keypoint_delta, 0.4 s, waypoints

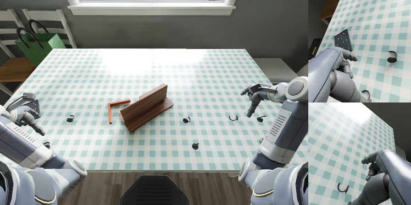R 404 451 333, 0 100 0, 17 0 98, 72, tips 15 -12 123, 15 106 124, 6 44 74, -10 40 66, -21 39 59. L -488 491 253, 12 99 -5, 65 -12 -75, 72, tips 15 12 123, 15 -106 123, 6 -44 74, -10 -40 66, -22 -39 60. Base. Head 0 53. Camera 623, 0 80 60, 100 0 0

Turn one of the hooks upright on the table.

R500500500501500505499500496t500500500i500500500m500500500r500500500l500500500 L478517450497499493489503485t500501500i500500500m500500500r500499500l501500500 B500500500
